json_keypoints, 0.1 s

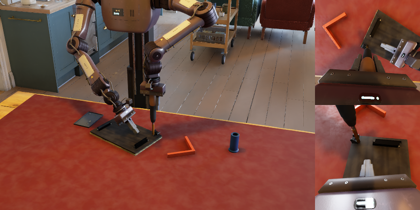R 433 159 31, 11 64 -76, 99 -17 1, 0. L 422 246 175, 1 0 -100, 0 -100 0, 34. Base. Camera 1922 746 1007, -85 -27 -46, -30 95 -1
{"right": {"points": [419.6, 82.0, 121.9, 423.5, 160.3, 30.5, 443.2, 156.9, 30.6]}, "left": {"points": [421.0, 246.2, 294.8, 422.2, 218.9, 174.8, 422.1, 272.9, 174.7]}, "base": [0.0, 0.0, 0.000]}

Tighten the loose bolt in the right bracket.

{"right": {"points": [419.0, 81.9, 117.6, 422.7, 159.6, 25.7, 442.4, 156.2, 25.7]}, "left": {"points": [421.3, 246.4, 294.0, 422.4, 236.1, 174.0, 422.4, 256.1, 174.0]}, "base": [0.0, 0.2, 0.000]}
